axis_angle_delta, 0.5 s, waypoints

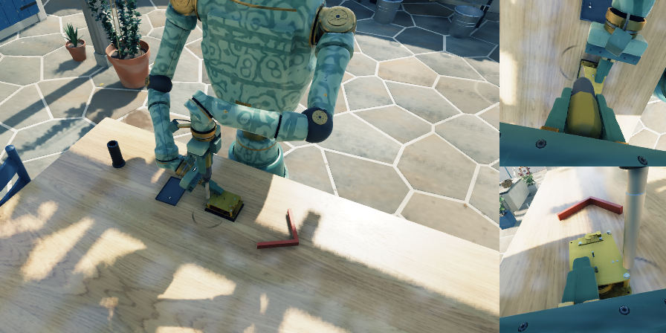R 387 24 58, 0 92 -40, 100 -1 0, 0. L 435 12 224, 0 -2 -100, -100 0 0, 31. Base. Camera 1056 404 983, -64 -26 -72, -41 91 3

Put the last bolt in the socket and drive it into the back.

right position: 0.5 -5.9 5.0; rotation: -0.99 -0.07 0.07 7.8
left position: 0.0 0.0 0.1; gripper: 0.0
base: 0.0 0.0 0.0
